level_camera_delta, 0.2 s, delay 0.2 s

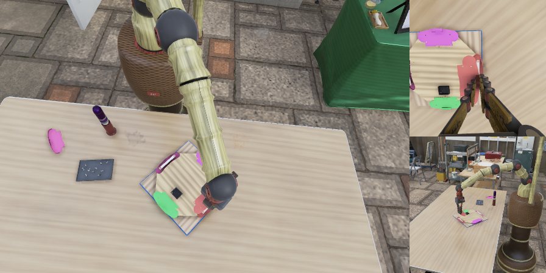R 91 843 141, 1 100 1, 74 1 -68, 9. Base. Camera 959, 7 89 45, 100 -8 0

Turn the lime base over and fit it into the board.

R516560492499502500498 B500500500
